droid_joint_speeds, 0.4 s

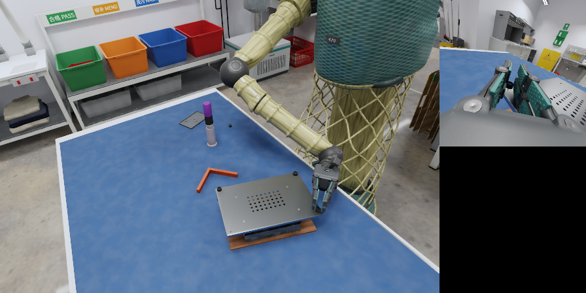R joints 71 -2 57 96 150 -82 -61, 641 340 127, 87 49 0, 49 -87 0, 15. Torso joints 767. Base. Camera 1188 669 831, -42 -67 -61, -80 59 -9

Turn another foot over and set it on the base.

[-0.01, -0.01, -0.01, -0.02, -0.01, 0.00, 0.01, 1.00, 0.000, 0.000, 0.000, 0.000]
